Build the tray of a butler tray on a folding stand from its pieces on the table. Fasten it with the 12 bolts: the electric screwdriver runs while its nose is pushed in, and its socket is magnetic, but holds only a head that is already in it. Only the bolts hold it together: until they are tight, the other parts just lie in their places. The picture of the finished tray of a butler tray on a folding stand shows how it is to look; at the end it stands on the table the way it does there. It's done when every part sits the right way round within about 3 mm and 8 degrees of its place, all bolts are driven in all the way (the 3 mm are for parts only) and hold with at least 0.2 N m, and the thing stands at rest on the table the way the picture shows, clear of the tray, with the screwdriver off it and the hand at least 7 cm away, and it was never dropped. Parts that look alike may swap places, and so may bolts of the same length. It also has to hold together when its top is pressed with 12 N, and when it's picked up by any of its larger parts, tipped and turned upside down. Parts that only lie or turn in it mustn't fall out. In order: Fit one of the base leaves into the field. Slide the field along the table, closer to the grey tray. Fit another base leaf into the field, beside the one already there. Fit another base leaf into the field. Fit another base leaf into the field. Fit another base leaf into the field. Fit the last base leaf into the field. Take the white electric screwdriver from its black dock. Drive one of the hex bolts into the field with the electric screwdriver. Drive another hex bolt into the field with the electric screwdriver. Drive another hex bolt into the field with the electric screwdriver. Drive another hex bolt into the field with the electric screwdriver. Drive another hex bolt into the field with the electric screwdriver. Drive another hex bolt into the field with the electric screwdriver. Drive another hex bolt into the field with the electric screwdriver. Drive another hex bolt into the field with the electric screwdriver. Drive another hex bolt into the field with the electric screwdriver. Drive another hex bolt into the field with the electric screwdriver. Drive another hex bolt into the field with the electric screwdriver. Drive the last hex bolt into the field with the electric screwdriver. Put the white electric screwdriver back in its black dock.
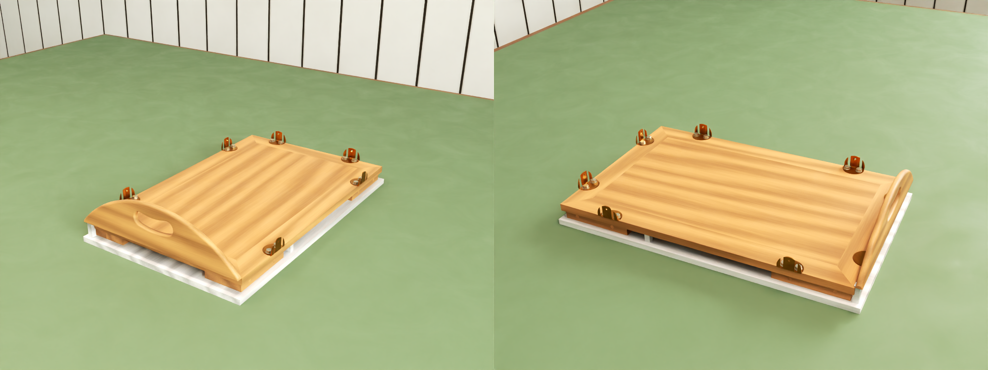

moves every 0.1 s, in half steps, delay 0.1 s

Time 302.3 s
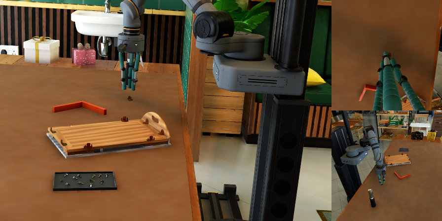C516 R471620737500600500591500541024e501504708

R502530493
R503528494500502500500
R502522496
R500516497
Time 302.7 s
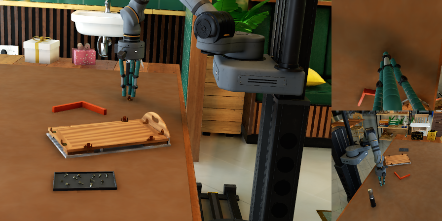C516 R472626735500600500592500539024e500507709

R500510500
R500504500
hold
hold
R500500500500500500482
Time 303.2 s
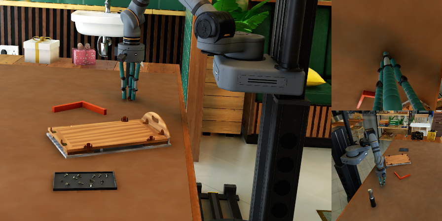C516 R472628735500600500592500539024e499509709

hold
hold
hold
hold
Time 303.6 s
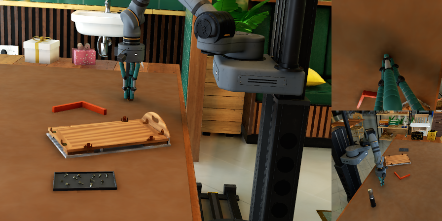C516 R472628735500600500592500539006e499509709

hold
hold
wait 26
R500498500
R500492500
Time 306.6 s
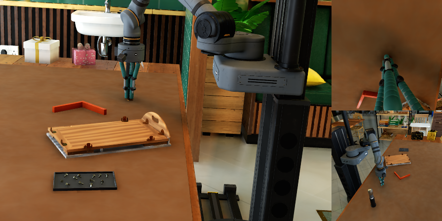C516 R472628735500600500592500539005e499509709

R500484497
R496472487500502500500
R490464471500504500500
R482462451500506500500
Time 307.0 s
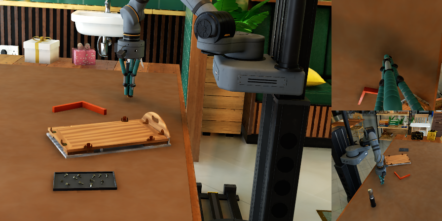C516 R471623733500600500593500538005e500506707

R475464433500508500500
R470468418500510500500
R464472410500512500500
R459476404499512499500
